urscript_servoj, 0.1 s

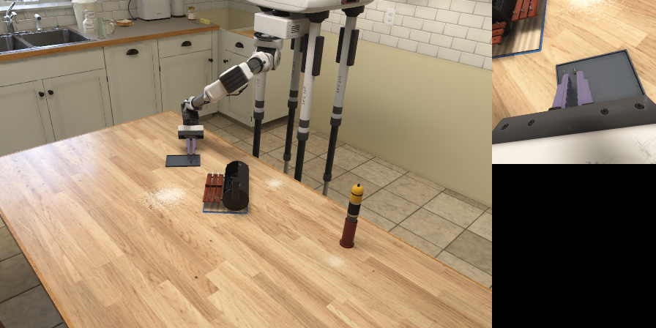R joints -29 93 128 121 132 104 -155, 670 -6 39, 47 63 -62, 81 -59 0, 11. Torso joints 666. Base. Camera 1571 1298 891, -60 -63 -50, -74 67 4
servoj([-0.5013, 1.6237, 2.2301, 2.1165, 2.3071, 1.8067, -2.7108])
rq_move(229)
set_torso([0.666])
set_base([0.000, 0.000, 0.0000])

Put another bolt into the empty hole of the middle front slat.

servoj([-0.5117, 1.6128, 2.2351, 2.0768, 2.3037, 1.7937, -2.7061])
